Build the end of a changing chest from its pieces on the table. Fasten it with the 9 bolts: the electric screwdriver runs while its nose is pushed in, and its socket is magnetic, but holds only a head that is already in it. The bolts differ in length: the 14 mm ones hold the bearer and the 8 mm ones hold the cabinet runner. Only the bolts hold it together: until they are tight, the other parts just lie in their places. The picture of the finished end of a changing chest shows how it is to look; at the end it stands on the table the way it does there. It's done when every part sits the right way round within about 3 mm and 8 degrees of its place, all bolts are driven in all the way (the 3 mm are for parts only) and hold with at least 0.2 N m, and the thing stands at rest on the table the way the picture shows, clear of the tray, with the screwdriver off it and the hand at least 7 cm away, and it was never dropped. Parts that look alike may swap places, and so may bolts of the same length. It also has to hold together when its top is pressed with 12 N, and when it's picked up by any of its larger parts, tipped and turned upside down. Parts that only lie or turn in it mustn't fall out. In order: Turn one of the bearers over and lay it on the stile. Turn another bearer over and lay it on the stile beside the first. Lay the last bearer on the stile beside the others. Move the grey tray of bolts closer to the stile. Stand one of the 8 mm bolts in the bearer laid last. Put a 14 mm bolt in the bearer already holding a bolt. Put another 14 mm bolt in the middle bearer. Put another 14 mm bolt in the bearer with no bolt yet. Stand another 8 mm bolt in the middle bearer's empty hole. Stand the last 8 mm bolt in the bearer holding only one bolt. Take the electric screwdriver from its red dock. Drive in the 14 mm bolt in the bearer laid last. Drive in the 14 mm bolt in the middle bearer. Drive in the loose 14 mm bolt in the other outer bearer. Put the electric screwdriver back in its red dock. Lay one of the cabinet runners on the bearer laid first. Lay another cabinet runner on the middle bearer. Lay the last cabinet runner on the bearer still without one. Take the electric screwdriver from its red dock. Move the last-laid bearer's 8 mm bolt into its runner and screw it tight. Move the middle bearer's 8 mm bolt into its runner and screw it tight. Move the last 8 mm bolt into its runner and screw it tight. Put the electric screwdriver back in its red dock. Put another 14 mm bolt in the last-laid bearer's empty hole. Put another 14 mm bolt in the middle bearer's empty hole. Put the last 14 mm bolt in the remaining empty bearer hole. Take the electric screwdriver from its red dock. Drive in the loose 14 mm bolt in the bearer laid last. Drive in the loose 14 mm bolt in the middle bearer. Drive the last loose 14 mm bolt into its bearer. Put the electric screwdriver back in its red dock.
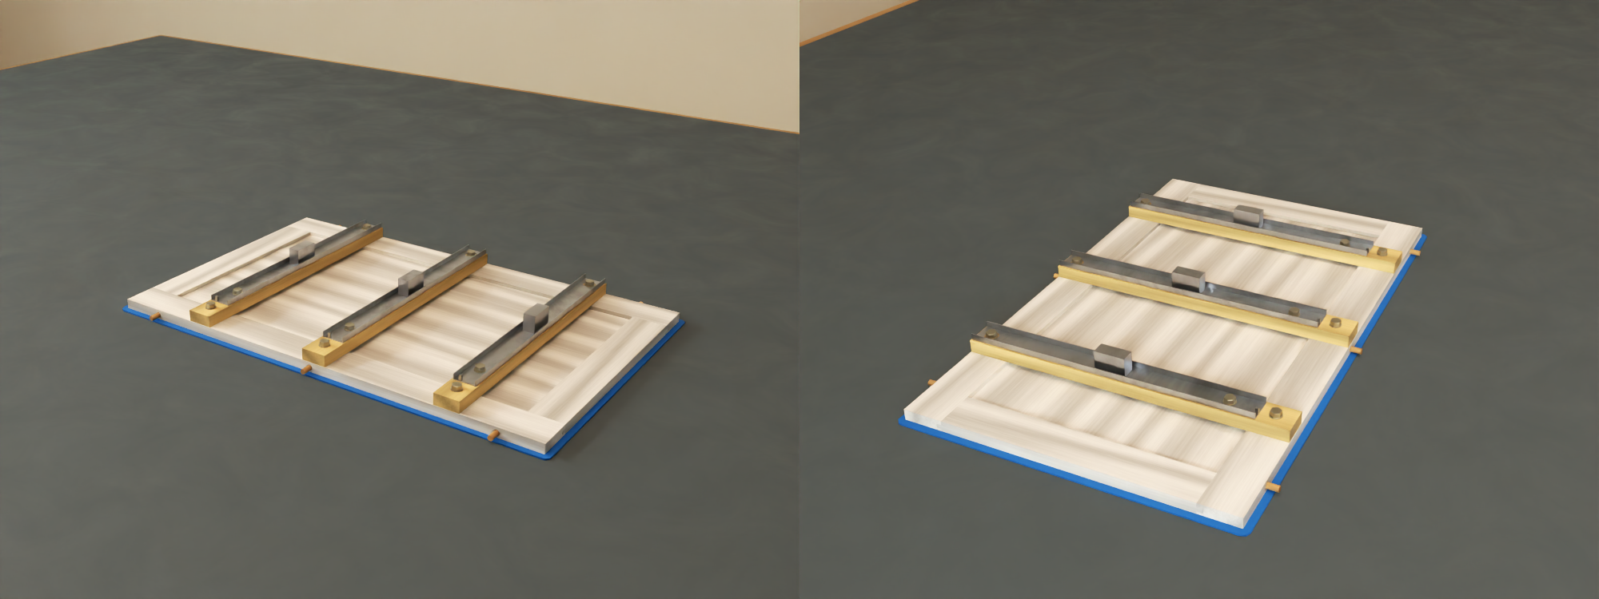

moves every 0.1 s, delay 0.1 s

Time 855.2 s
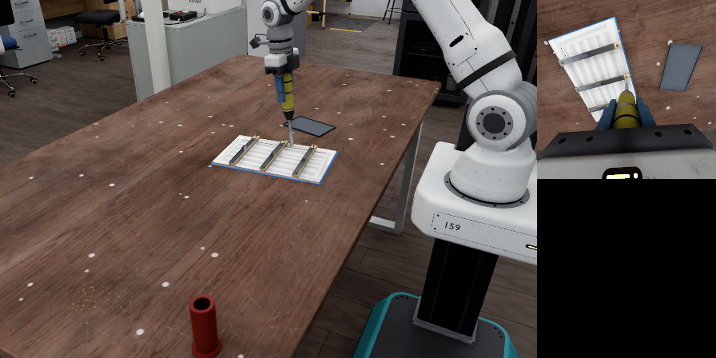C530 R512610554511599494554499584034e563508500

hold
hold
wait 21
R500497500
R500495500
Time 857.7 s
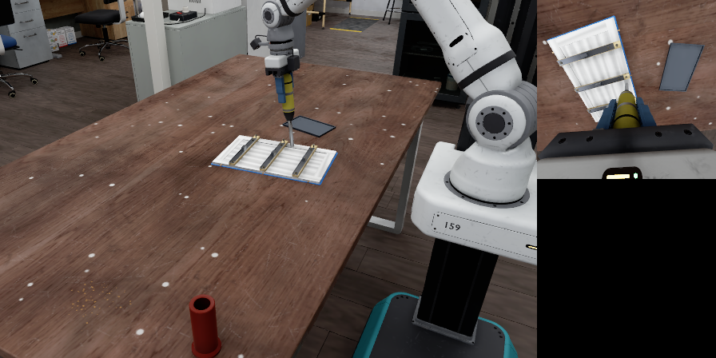C530 R512611554511599494554499584034e563508500

R500495500
hold
R499499500
R499500500
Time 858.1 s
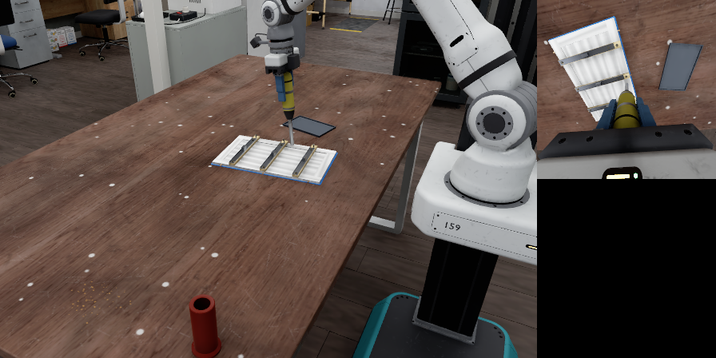C530 R512610554511599494554499584034e564507500

R500501500
R500501500
R500501500
hold
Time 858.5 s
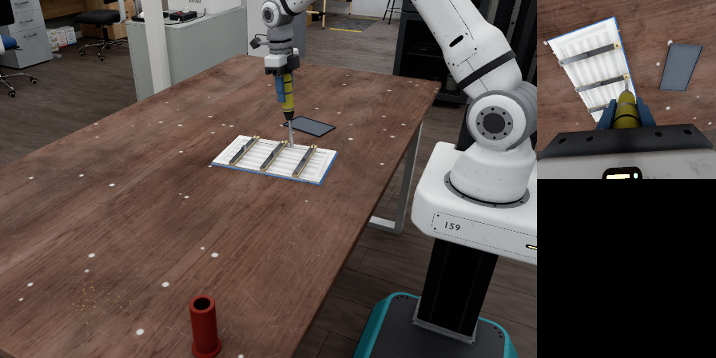C530 R512611554511599494554499584034e563508500

R500500499
hold
hold
hold
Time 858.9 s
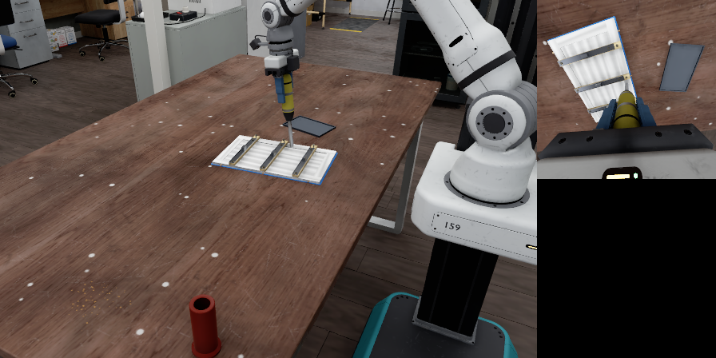C530 R512611554511599494554499584034e563508500

hold
hold
hold
hold
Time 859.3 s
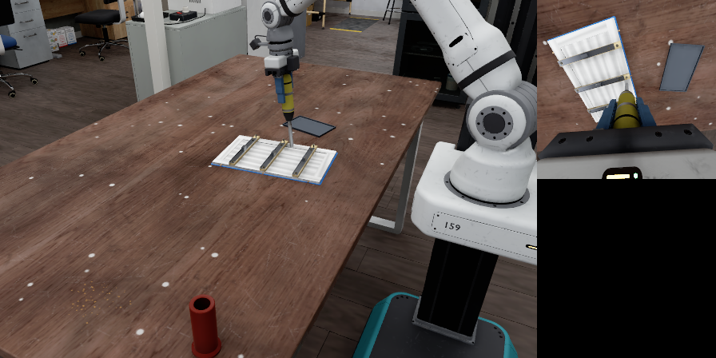C530 R512611554511599494554499584034e563508500

hold
hold
hold
hold
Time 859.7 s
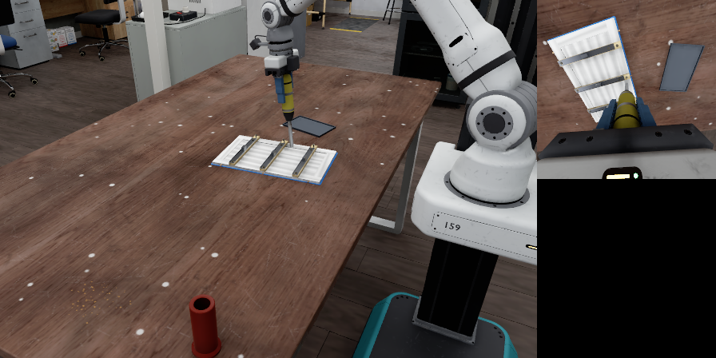C530 R512611554511599494554499584034e563508500

hold
hold
hold
hold
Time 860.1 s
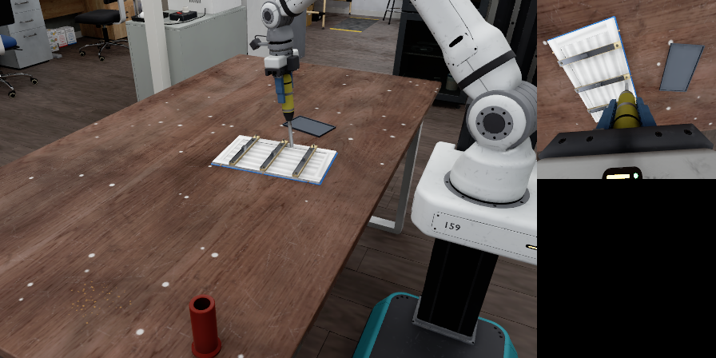C530 R512611554511599494554499584034e563508500

hold
hold
hold
hold
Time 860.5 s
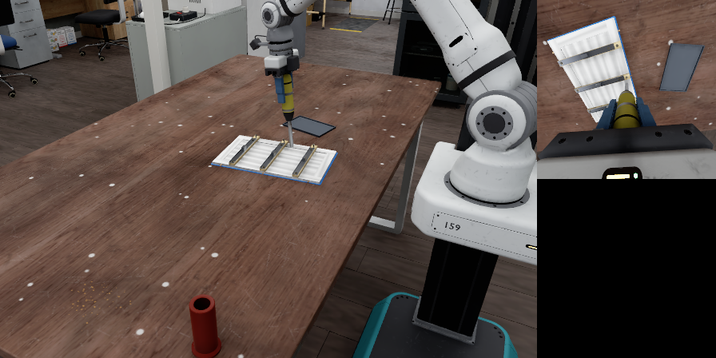C530 R512611554511599494554499584034e563508500

hold
hold
R501494500
R502483499
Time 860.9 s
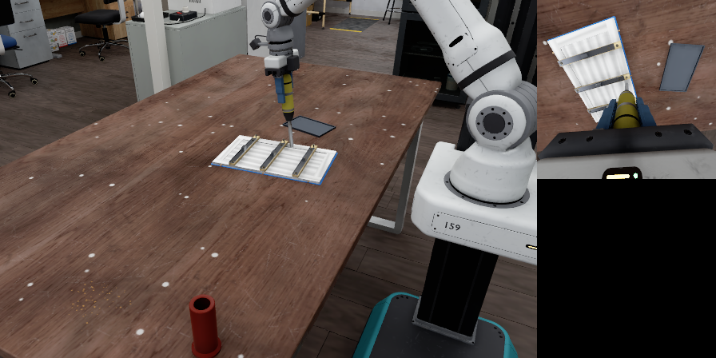C530 R512611554511599494554499584034e563508500

R503477499
R502483499
hold
hold
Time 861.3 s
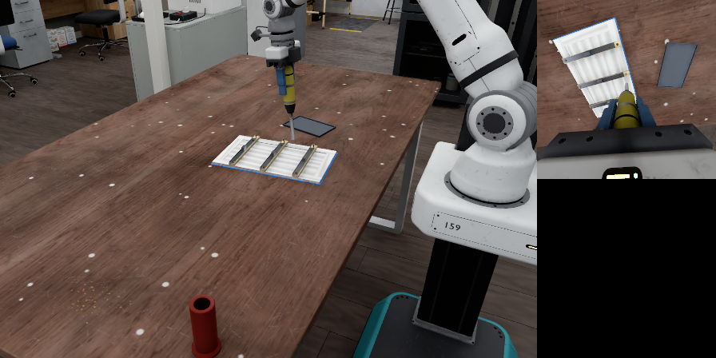C530 R513605554511599494554499584034e565505498

hold
hold
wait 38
R503496499
R509492496
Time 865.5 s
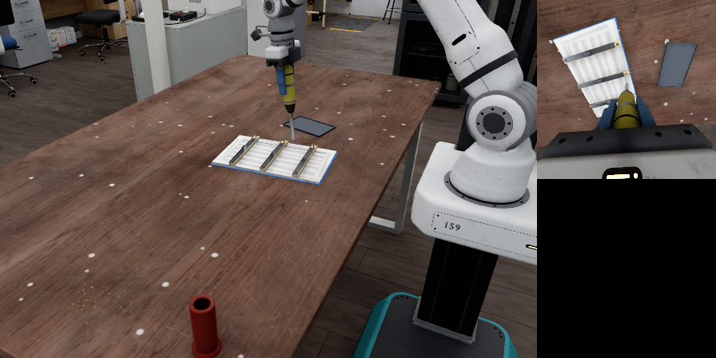C530 R513605554511599494554499584034e565505498

R519489493
R532491489
R539496487
R537501486
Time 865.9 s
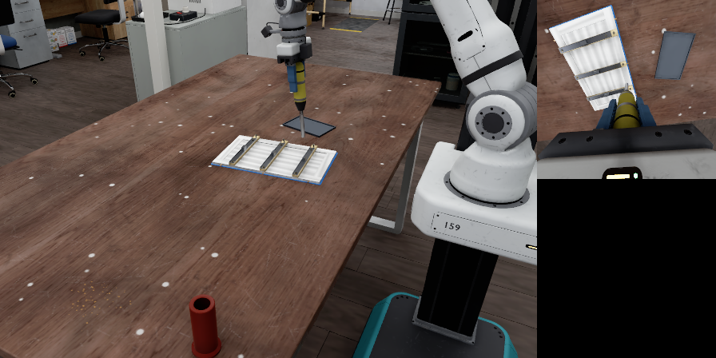C530 R522602550511599494554499584034e570500495

R529504488
R519506491
R511505495
R505502498
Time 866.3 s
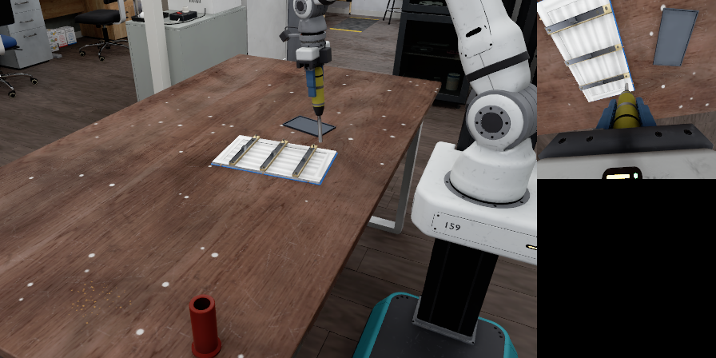C530 R533604546511599494554499584034e577495491

hold
hold
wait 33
R499500499
R498501499
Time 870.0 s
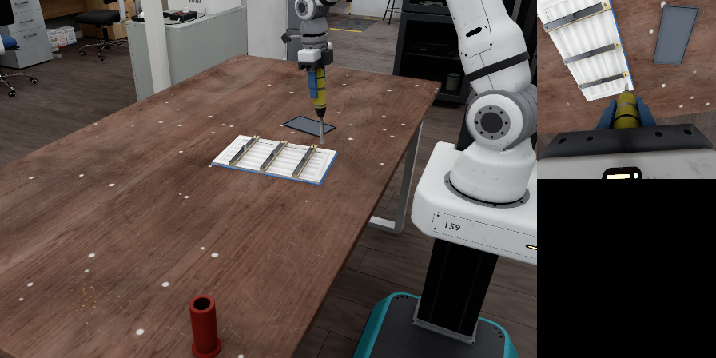C530 R534605546511599494554499584034e578495491

hold
R500500499
hold
R500500500
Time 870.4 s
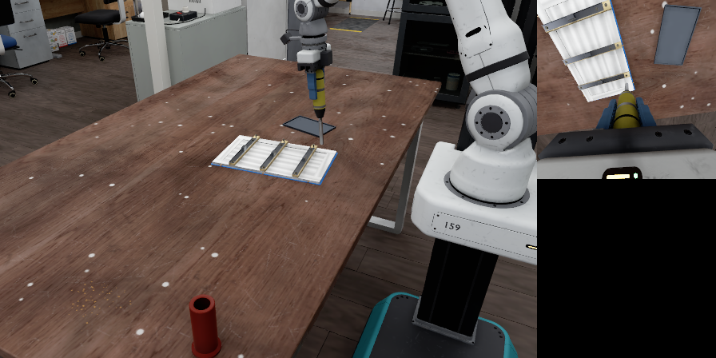C530 R533605546511599494554499584034e577495491

R500501501
R500502501
R501501500
R501501499
